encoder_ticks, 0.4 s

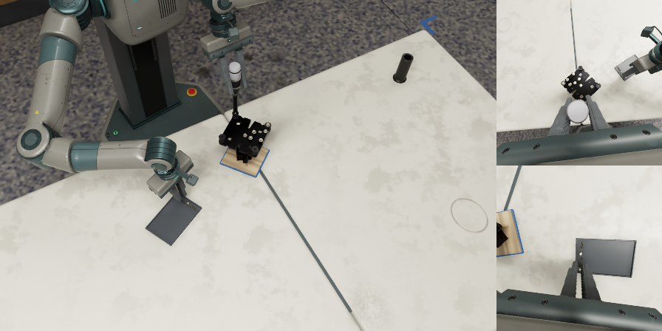R joints 71 43 -67 96 -97 97 -143, 629 -248 799, -3 12 -99, 22 -97 -12, 10. L joints 106 20 -79 113 -90 98 -92, 551 13 1033, 34 -3 -94, -9 -100 0, 33. Torso joints 581. Base. Camera 1322 -527 2128, -42 32 -85, 59 81 1
2856,2533,1291,3138,941,3156,422,10,3256,2273,1148,3336,1028,3168,1004,33,581,0,0,2048

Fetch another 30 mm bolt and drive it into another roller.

2843,2533,1285,3135,926,3141,410,10,3237,2271,1163,3339,1016,3181,1006,18,581,0,0,2048
